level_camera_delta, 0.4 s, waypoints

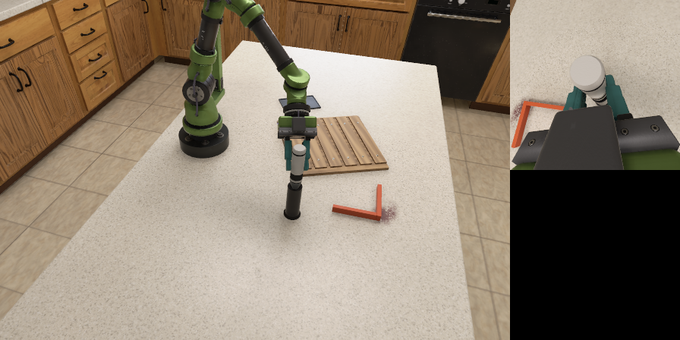R 112 600 706, 0 68 -73, -100 0 0, 32. Camera 772, 1 66 75, 100 -1 0

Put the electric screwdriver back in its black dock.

R500504499500500500491
